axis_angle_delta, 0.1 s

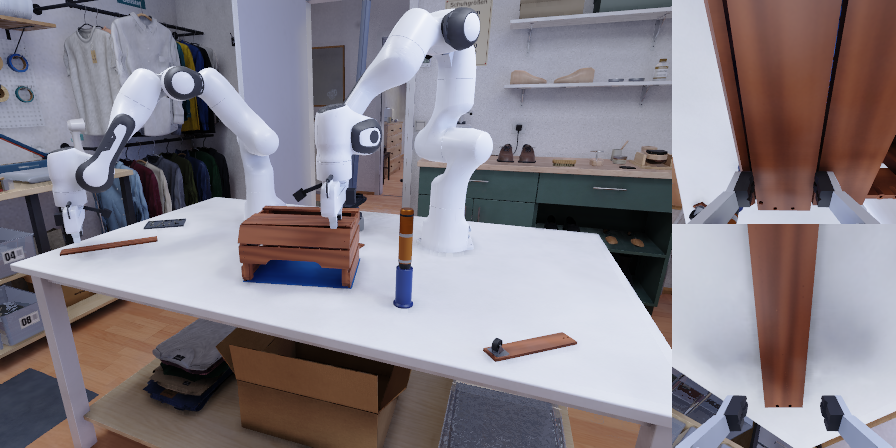R 546 -760 53, 1 0 -100, 65 76 0, 62. L 454 131 175, -1 2 -100, -97 -23 1, 49. Camera 1372 523 468, -88 -37 -29, -39 92 -1

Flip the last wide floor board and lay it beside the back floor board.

right position: -1.2 1.0 -0.5; rotation: 0.55 0.83 0.09 0.4; gripper: 6.2
left position: 0.0 0.0 0.0; rotation: 0.90 -0.43 0.00 0.7; gripper: 3.9
